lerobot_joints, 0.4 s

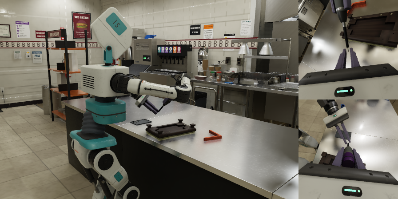R joints 76 47 -71 96 -66 67 -50, 490 -74 207, 0 71 -70, 100 2 3, 33. L joints 75 47 -97 125 -150 47 26, 483 37 112, 57 -50 -65, -82 -41 -40, 16. Torso joints 326. Base. Camera -669 -1424 588, 58 79 -20, 80 -60 0
{"right_j1.pos": 76.3, "right_j2.pos": 47.5, "right_j3.pos": -71.1, "right_j4.pos": 95.9, "right_j5.pos": -66.3, "right_j6.pos": 67.1, "right_j7.pos": -49.8, "right_grip.pos": 26, "left_j1.pos": 74.9, "left_j2.pos": 47.3, "left_j3.pos": -96.9, "left_j4.pos": 125.5, "left_j5.pos": -149.6, "left_j6.pos": 47.1, "left_j7.pos": 25.8, "left_grip.pos": 12, "t1.pos": 325.9, "forward.pos": 0.0, "left.pos": 0.0, "turn_left.pos": 0.0}

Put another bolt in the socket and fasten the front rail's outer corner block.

{"right_j1.pos": 79.4, "right_j2.pos": 50.9, "right_j3.pos": -72.1, "right_j4.pos": 101.4, "right_j5.pos": -68.8, "right_j6.pos": 68.4, "right_j7.pos": -40.5, "right_grip.pos": 0, "left_j1.pos": 71.8, "left_j2.pos": 49.0, "left_j3.pos": -94.2, "left_j4.pos": 128.9, "left_j5.pos": -152.5, "left_j6.pos": 53.0, "left_j7.pos": 33.4, "left_grip.pos": 12, "t1.pos": 326.1, "forward.pos": 0.0, "left.pos": 0.0, "turn_left.pos": 0.0}
